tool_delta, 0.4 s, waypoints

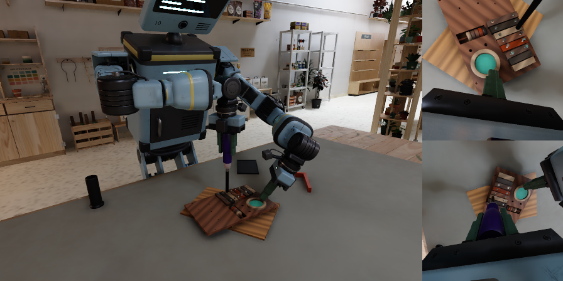R 45 282 746, 1 100 2, 86 1 -50, 34. L 162 429 693, -53 84 6, 12 1 99, 0. Base. Camera 472, -1 31 95, 100 3 0

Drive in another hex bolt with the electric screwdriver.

R500501496500500500486 L495502507499499499501 B500500500
